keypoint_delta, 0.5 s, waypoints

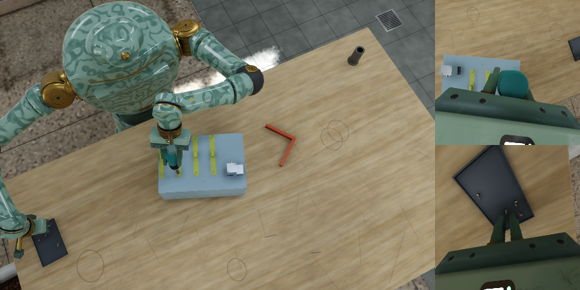R -643 1355 122, 0 100 0, -98 0 -19, 11. L -142 1081 309, -3 88 -47, -100 1 8, 33. Base. Camera 1384, 0 95 32, 100 0 0

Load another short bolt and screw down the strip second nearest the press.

R501503500499499499499499501 L504499500533501498467501503 B500500500
